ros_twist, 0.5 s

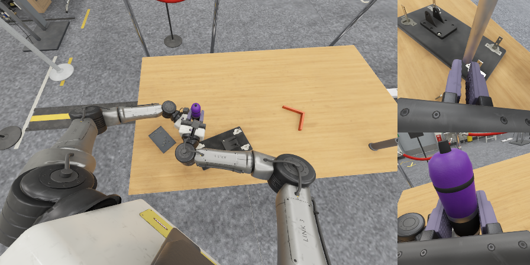R 427 190 1029, 92 38 -2, 38 -92 1, 36. L 418 199 857, 0 -94 -33, -100 0 0, 11. Base. Head 34 68. Camera 207 31 1508, 30 20 -93, 56 -83 0

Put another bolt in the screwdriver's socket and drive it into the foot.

right_twist: {linear: {x: 0.001, y: -0.001, z: 0.011}, angular: {x: 0.00, y: -0.01, z: 0.01}}
right_gripper: {position: 0.000}
left_twist: {linear: {x: -0.002, y: 0.012, z: -0.002}, angular: {x: 0.00, y: 0.00, z: 0.00}}
left_gripper: {position: 0.011}
cmd_vel: {linear: {x: 0.000, y: 0.000}, angular: {z: 0.000}}
head: {pan: 0.00, tilt: 0.00}
